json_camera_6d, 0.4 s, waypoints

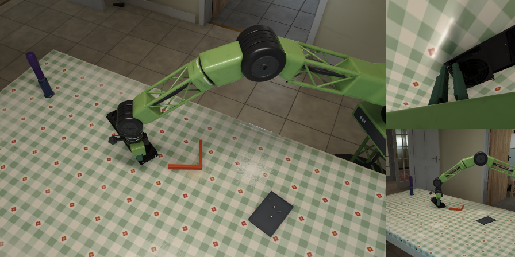R -209 117 1267, 0 63 78, -33 -73 59, 12. Base. Camera 1084, 0 -63 -78
{"arm": {"position": [-0.209, 0.117, 1.267], "rotation": [-0.943, 0.258, -0.208, -0.332, -0.733, 0.594], "gripper": 0.012}, "base": [0.000, 0.000, 0.000]}

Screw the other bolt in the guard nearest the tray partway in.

{"arm": {"position": [-0.209, 0.112, 1.261], "rotation": [-0.940, 0.265, -0.213, -0.341, -0.731, 0.592], "gripper": 0.011}, "base": [0.000, 0.000, 0.000]}
